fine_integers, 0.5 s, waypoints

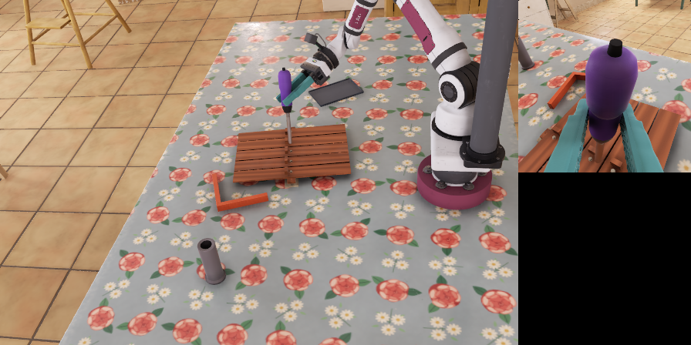R 432 -142 159, 65 65 -38, 62 -75 -22, 29. Camera 111 1071 959, 26 -73 -64, -97 -22 -14
43245,-14208,15950,-21545,-6073,-13057,2937

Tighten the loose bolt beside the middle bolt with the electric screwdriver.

42960,-12386,16572,-23225,-8389,-13251,1969
